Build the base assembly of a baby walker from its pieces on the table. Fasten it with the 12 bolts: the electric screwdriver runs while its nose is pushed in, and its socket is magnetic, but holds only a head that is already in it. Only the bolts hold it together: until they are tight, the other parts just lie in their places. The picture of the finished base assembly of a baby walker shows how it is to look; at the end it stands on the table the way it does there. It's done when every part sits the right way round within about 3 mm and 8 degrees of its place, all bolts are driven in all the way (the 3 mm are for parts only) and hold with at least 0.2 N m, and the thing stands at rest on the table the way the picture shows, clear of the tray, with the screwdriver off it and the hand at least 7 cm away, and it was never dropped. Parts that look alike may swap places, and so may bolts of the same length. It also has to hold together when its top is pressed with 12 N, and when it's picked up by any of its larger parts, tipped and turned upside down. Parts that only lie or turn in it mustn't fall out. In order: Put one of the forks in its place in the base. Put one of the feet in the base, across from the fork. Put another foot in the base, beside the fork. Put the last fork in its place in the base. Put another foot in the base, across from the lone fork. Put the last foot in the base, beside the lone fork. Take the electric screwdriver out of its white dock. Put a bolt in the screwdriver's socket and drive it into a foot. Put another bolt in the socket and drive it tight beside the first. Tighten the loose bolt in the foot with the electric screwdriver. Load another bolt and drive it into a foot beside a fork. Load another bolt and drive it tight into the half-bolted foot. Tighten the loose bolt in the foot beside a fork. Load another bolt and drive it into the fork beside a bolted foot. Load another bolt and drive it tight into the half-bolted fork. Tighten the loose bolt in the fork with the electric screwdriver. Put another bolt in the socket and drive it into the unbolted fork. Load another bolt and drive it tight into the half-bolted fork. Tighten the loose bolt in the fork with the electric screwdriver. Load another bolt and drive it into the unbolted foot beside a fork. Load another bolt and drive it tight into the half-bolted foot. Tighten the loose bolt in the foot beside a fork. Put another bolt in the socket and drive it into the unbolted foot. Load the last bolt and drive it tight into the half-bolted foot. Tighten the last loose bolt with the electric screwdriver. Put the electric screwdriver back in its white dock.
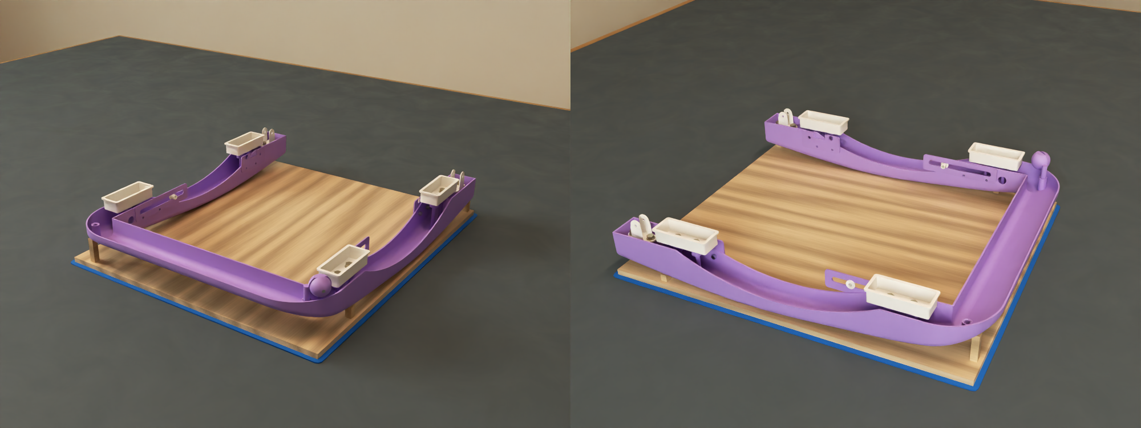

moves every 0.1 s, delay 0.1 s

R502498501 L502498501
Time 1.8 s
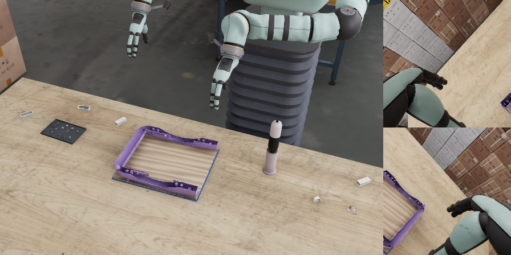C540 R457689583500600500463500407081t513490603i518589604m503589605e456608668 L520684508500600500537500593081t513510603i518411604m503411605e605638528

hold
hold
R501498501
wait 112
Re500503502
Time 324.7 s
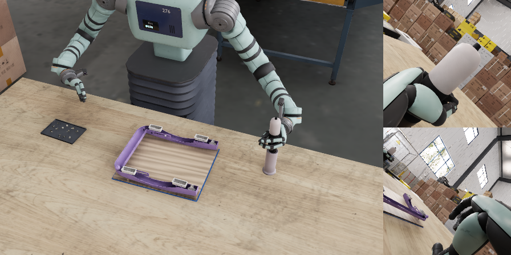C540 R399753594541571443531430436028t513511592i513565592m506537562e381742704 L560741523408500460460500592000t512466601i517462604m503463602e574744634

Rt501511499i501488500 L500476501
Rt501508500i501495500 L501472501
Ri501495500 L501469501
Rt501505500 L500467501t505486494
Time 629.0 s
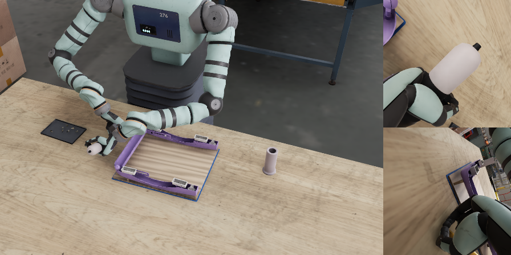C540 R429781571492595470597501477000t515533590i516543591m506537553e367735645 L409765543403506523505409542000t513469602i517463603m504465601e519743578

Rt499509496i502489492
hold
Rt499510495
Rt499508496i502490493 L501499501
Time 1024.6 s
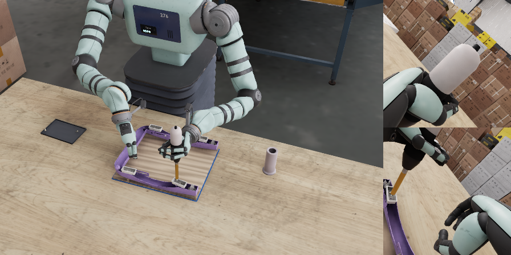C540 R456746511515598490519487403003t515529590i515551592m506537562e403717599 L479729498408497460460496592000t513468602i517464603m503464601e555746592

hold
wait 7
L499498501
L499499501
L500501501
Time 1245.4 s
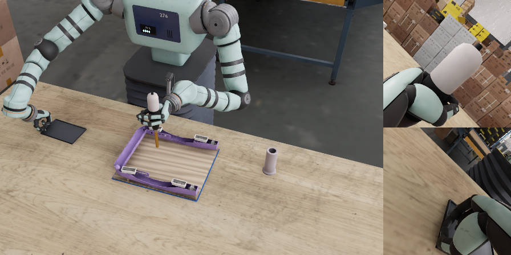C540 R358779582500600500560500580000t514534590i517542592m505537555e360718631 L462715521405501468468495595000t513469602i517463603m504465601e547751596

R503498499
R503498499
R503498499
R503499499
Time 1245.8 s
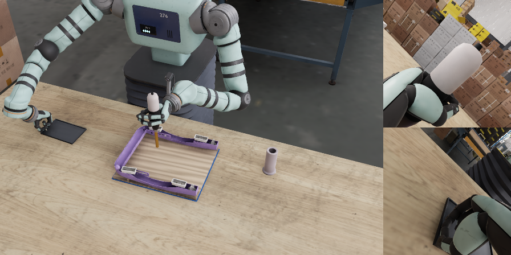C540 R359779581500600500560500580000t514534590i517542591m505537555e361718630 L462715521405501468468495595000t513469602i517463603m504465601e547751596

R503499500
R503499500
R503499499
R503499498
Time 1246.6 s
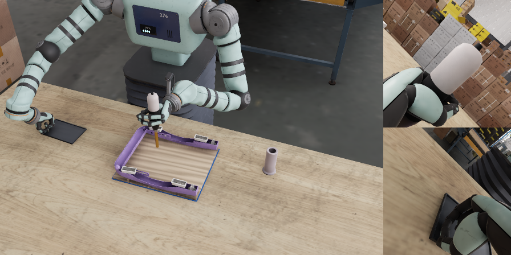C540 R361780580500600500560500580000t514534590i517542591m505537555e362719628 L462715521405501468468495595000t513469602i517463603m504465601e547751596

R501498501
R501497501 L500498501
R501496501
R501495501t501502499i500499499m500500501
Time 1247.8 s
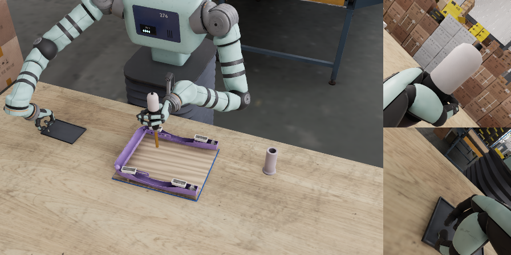C540 R362776580500600500560500580002t514529590i515550592m505536562e360716629 L462715521405501468468495595000t513469602i517463603m504465601e546751596

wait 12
R500497501
R501496501
R501494501
R501492501500503500500
R501492501500506500500
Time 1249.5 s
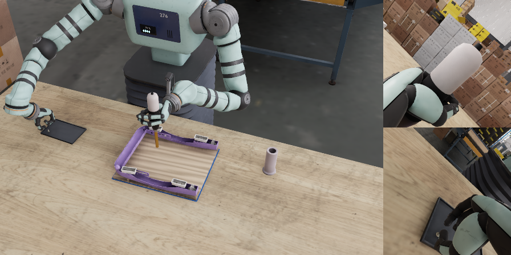C540 R362775580500600500560500580002t514529590i515550592m505536562e360715629 L462715521405501468468495595000t513469602i517463603m504465601e546751596

R501492500500509500500
R501492499500513500500
R501493499500516500500
R501493499500518500500
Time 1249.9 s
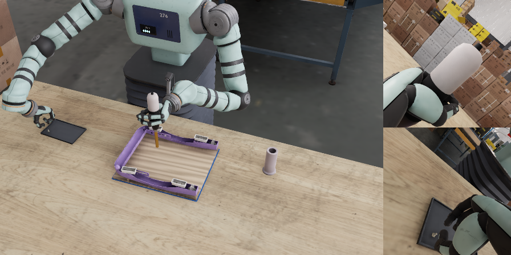C540 R362772579499600500573500568002t514529590i515550592m505536562e357714631 L462715521405501468468495595000t513469602i517463603m504465601e546751596

R501493499500518500500
R502494500500518500500
R502494499499518500500
R502494499499518499500
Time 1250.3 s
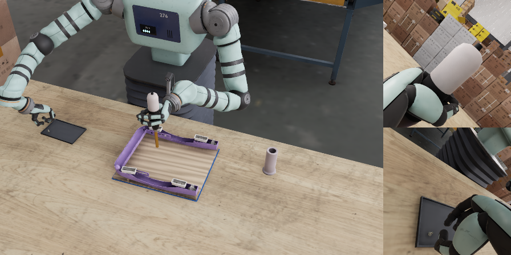C540 R362770578499600500587501549002t514529590i515550592m505536562e356714634 L462715521405501468468495595000t513469602i517463603m504465601e547751596

R501493499500518499500
R502493499500518500500
R502493499500518500500
R502493499500518500500
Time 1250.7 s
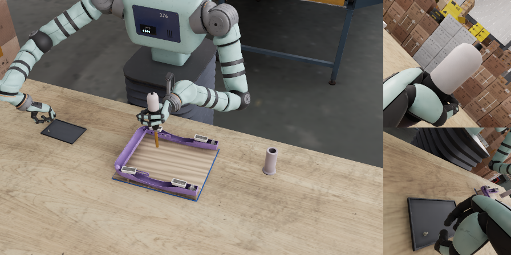C540 R363767577499600500598501520002t514529590i515550592m505536562e353714641 L461715521405501468468495595000t513469602i517463603m504465601e547751596

R502494499500518500500
R501494499499518500500
R501494499499518499500
R501494499500518499500
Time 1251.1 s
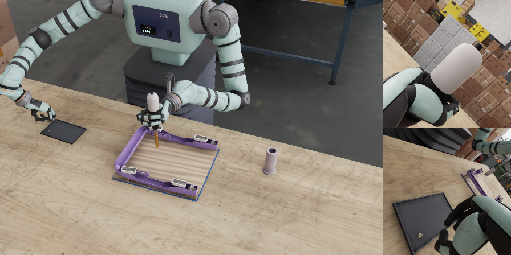C540 R363765577499600500600501495002t514529590i515550592m505536562e351714646 L461715521405501468468495595000t513469602i517463603m504465601e547751596

R502494499500518500500
R502494499500518500500
R502494499500517500500
R502493498499517500500
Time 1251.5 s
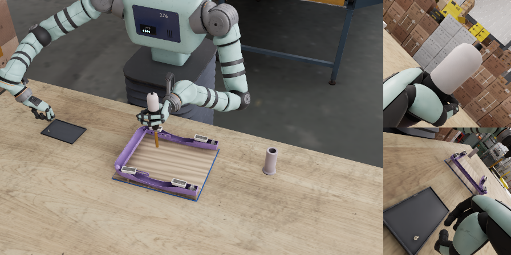C540 R364763576500600501595500468002t514529590i515550592m505536562e350714652 L461715521405501468468495595000t513469602i517463603m504465601e547751596

R502493499499518500500
R502494499500518499500
R502493498500518499500 Lt505483494
R502494499500518500500
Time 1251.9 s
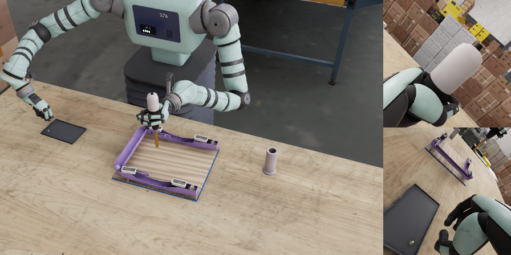C540 R364761575500600500582500443002t514529590i515550592m505536562e349714658 L461715521405501468468495595000t513469602i517463603m504465601e547751596

R502494499499518500500
R501493499499518500500
R501493499500517500500
R501494499500514500500
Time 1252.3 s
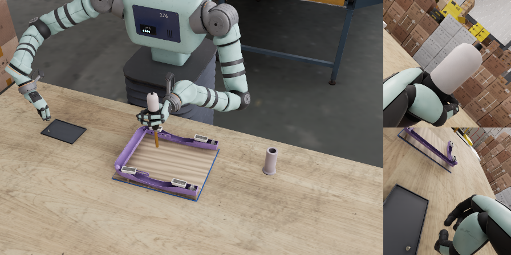C540 R365759574500600500563500423002t514529590i515550592m505536562e348712663 L461715521405501468468495595000t513469602i517463603m504465601e546751596

R502495499500511500500
R502496500500507500500
R501497501500504500500
hold
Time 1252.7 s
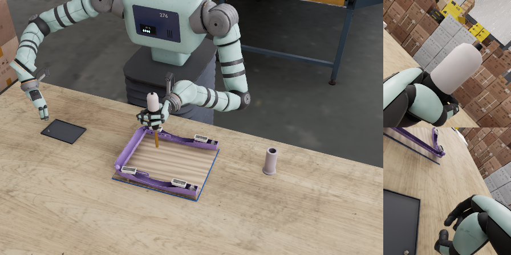C540 R365757573501600500549500413002t514529590i515550592m505536562e347710665 L461715521405501468468495595000t513469602i517463603m504465601e546751596

hold
hold
hold
hold
hold
hold
hold
hold
hold
hold
hold
hold
hold
hold
hold
hold
hold
hold
hold
hold
hold
hold
hold
hold
hold
hold
hold
Lt506482493
hold
hold
Lt505482493
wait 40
R501497501t500503500i500496500
R501494501t500505500i500495500
R500493501i500495500
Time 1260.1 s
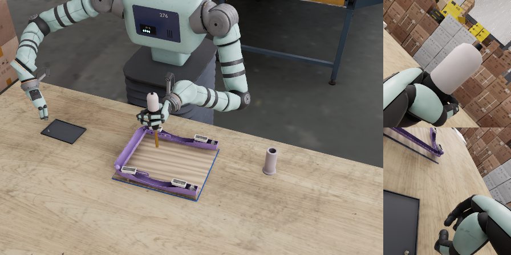C540 R365757573501600500548500412001t514529590i515550592m505536562e347710665 L461715521405501468468495595000t513469602i517463603m504465601e546751596

R500497501500497500500t501504500i501495499
R499501501500494500500t500503500
R498508500499492500500t500503500
R498515500499489501500t500500499
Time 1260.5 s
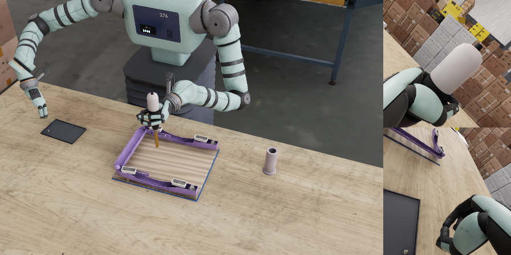C540 R364757573501600501551500414000t515534591i516544592m506536562e347710664 L461715521405501468468495595000t513469602i517463603m504465601e546751596

R497521501500486501500t501502498i501496498m500500498
R496524501500484500500t501503498m500500497
R496525502500485500500
R498522503500487501500m500500497
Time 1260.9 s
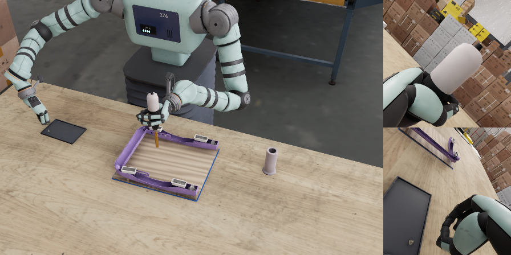C540 R362766573501600500568500427000t515534590i517543591m506536560e349715660 L461715521405501468468495595000t513469602i517463603m504465601e546751596

R499517503500489501500m500500497
R500512504500492501500
R501506504m500500498
R501502503500499500500m500501498
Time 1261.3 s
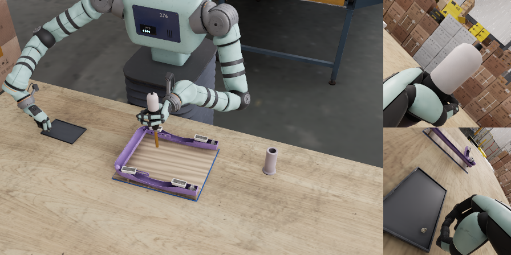C540 R361775574500600500579500439000t515534590i517543591m506537557e352720657 L461715521405501468468495595000t513469602i517463603m504465601e546751596

hold
hold
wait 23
R501499502
R502499503
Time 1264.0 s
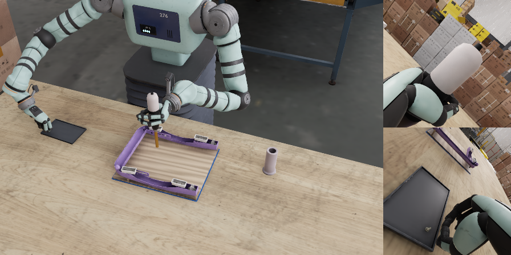C540 R362776575500600500580500440000t515534590i517543591m506538555e352720657 L461715521405501468468495595000t513469602i517463603m504465601e546751596

R503499506
R504500509
R504501510
R504502510
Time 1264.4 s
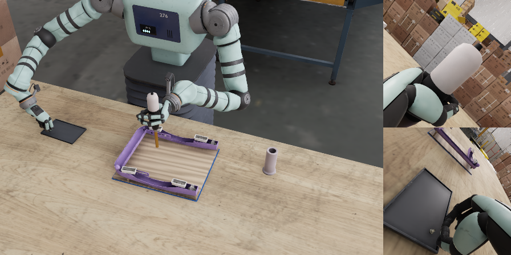C540 R363776577500600500580500440000t515534590i517543591m506538555e352720659 L461715521405501468468495595000t513469602i517463603m504465601e546751596

R504503510
R503502507
R503502504500500501500
R502502502
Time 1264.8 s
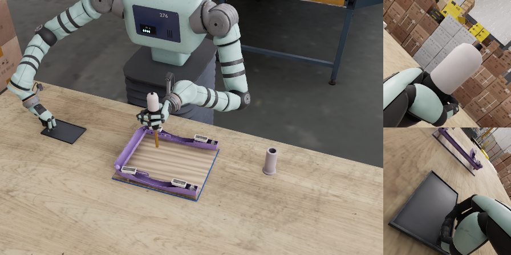C540 R364778580500600500580500440000t515534590i517543591m506538555e352721663 L461715521405501468468495595000t513469602i517463603m504465601e546751596

R500502500500500500500
R499501499
R499500498
R498499497
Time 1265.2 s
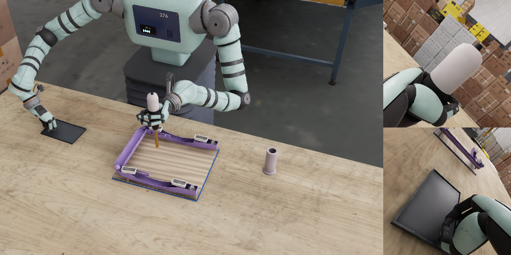C540 R364779580500600500580500440000t515534590i517543591m506538555e352721663 L461715521405501468468495595000t513469602i517463603m504465601e546751596

R497498497
R497498497
R498498497
R498498496i500497498
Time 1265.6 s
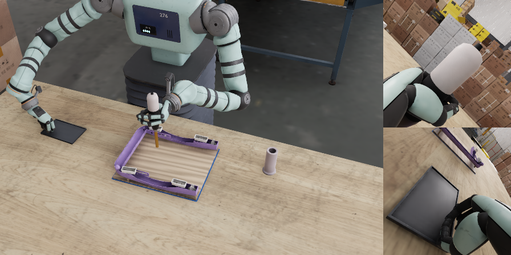C540 R362780579500600500580500440000t515534590i517543591m506538555e353721661 L461715521405501468468495595000t513469602i517463603m504465601e546751596

R498498496
R498498497
R499498498
R499498498
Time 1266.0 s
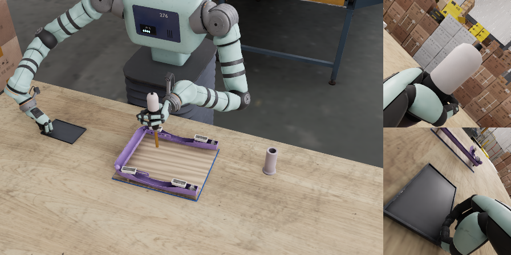C540 R361780577500600500580500440000t515534590i517543591m506538555e353722659 L461715521405501468468495595000t513469602i517463603m504465601e546751596

R498498498
R498499498
R499499498
R499499499
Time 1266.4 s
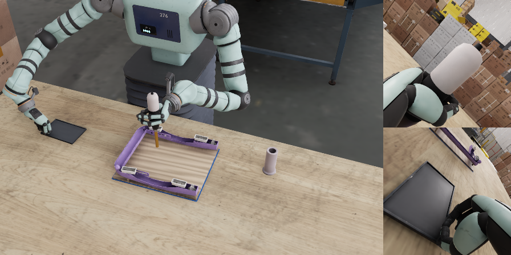C540 R360779576500600500580500440000t515534590i517542591m506538555e353722657 L462715521405501468468495595000t513469602i517463603m504465601e546751596

hold
R500499500
R500498500t500502499i500499499
R500496500t500499500i499502500m500499503
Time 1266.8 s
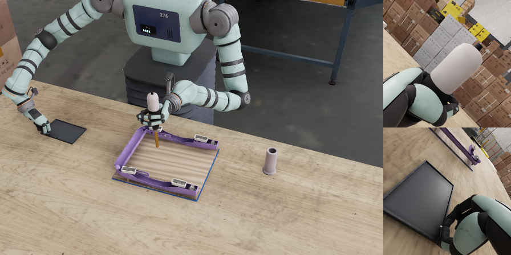C540 R360779575500600500580500440000t515534590i517542591m506538555e353721657 L462715521405501468468495595000t513469602i517463603m504465601e546751596

R501493500t500495501i499507501m500499506
R501491501t500494501i499508501m500499506
R500491501m500500504
R500492501
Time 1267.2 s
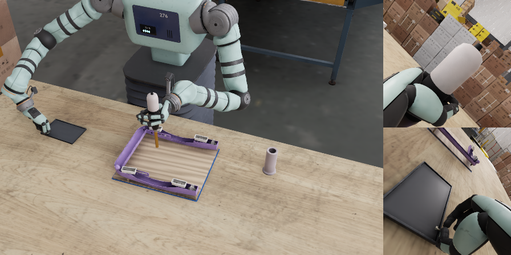C540 R360777575499600500580501440000t515531590i516548591m506536560e353721657 L461715521405501468468495595000t513469602i517463603m504465601e546751596

R501494501
hold
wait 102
R501497501 Lt506482493
R501496501
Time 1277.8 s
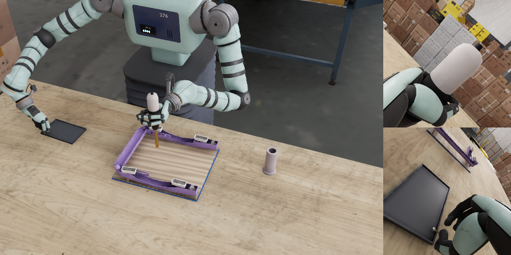C540 R359776575499600500580500440002t515529591i515551592m506536562e352720657 L461715521405501468468495595000t513469602i517463603m504465601e546751596

R501493501 Li497521486
R501491500
R501488500
R501486501
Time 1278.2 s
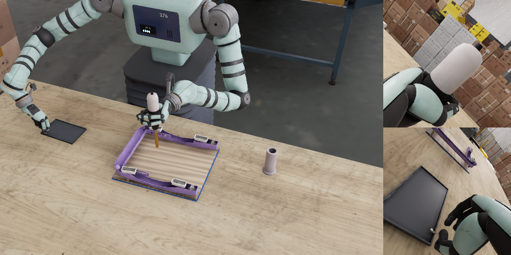C540 R360774575499600500580500440002t515529591i515551592m506536562e351719657 L461715521405501468468495595000t513469602i517463603m504465601e546751596

R501487501
R501488501
R501490501
R501493500
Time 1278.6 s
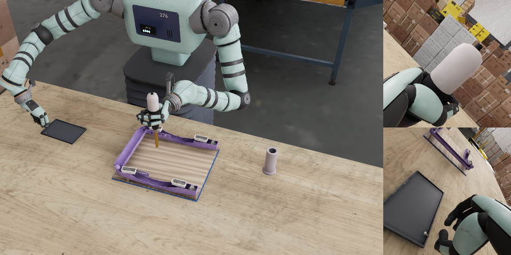C540 R360768575499600500580501440002t515529591i515551592m506536562e350716658 L461715521405501468468495595000t513469602i517463603m504465601e546751596

R501496500
hold
R501498501
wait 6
Ri499500501
Rt500495505i498506507
Rt500484512i497520513
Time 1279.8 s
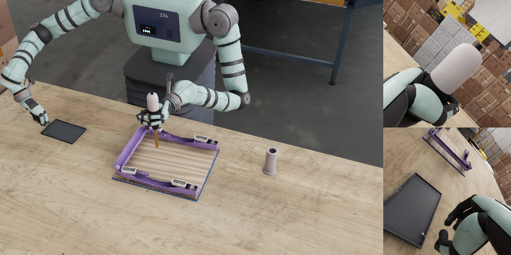C540 R360767575499600500580500440003t515528591i515551593m506536562e350715658 L461715521405501468468495595000t513469602i517463603m504465601e546751596

Rt501469513i497529511
Rt499468507i500530504
Ri501517500
Rt498489499i501509499
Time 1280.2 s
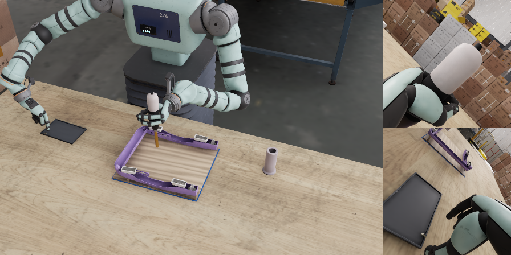C540 R360767575499600500580500440045t515501605i512580605m506536562e350715658 L461715521405501468468495595000t513469602i517463603m504465601e546751596

Rt499495499
hold
hold
hold
hold
Lt505482493
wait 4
Rt500502501i500499500
R501498501500501500500t500509501i500495501
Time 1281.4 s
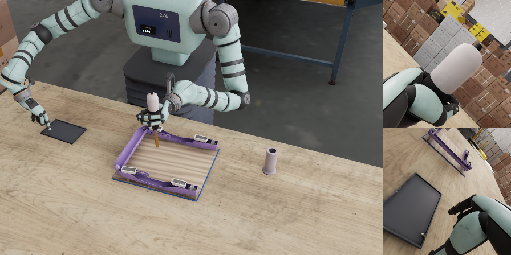C540 R360767575499600500580500440060t513490603i513587605m506536562e350715658 L461715521405501468468495595000t513469602i517463603m504465601e546751596

R501499502500502500500i500495501
R502500503500504500500t500504501i500497500
R504502505500508500500t500502501i500501499
R504502506500509500500t500501500i500502498
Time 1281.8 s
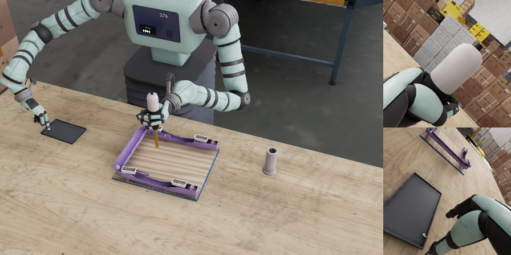C540 R360768576500600500575501434047t513497605i513577607m506536562e349716660 L461715521405501468468495595000t513469602i517463603m504465601e546751596

R503502505500509500500
R503501504500508500500t500501499
R503501503500505500500t500503499i500498499
R502500502t500504500i500494500
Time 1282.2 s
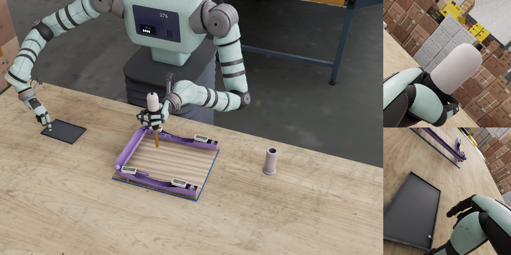C540 R361769577500600501568501427047t513499605i513579605m506536562e349716664 L461715521405501468468495595000t513469602i517463603m504465601e546751596

R501499502500501500500t500505500i500494500
Rt500505500i500494500
Ri500494500
Rt500504500i500494500
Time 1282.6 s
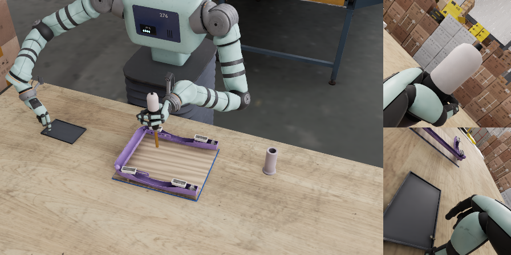C540 R361769578500600501567501426037t513504604i513572605m506536562e349716665 L461715521405501468468495595000t513469602i517463603m504465601e546751596

Rt500504500i500494500
R501498500t500504500i500495500
Rt500504500i500495500
Rt500504500i500495500
